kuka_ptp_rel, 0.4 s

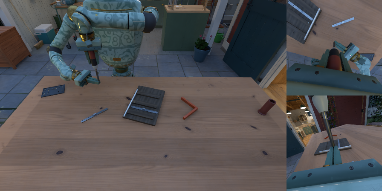R joints 25 45 -42 106 -63 39 -96, 446 -76 155, 26 96 -10, 96 -27 0, 2. L joints 107 1 -86 82 137 -116 -53, 450 -65 298, 0 -1 -100, 11 -99 1, 32. Torso joints 309. Base. Camera 1119 200 690, -72 0 -69, -1 100 1

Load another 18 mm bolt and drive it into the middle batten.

R: PTP_REL {A1 -0.23, A2 -0.03, A3 0.16, A4 0.12, A5 0.12, A6 -0.06, A7 -0.15}
R: GRIP(23.6)
L: PTP_REL {A1 0.09, A2 -0.03, A3 0.03, A4 -0.10, A5 0.12, A6 -0.08, A7 -0.02}
L: GRIP(21.6)
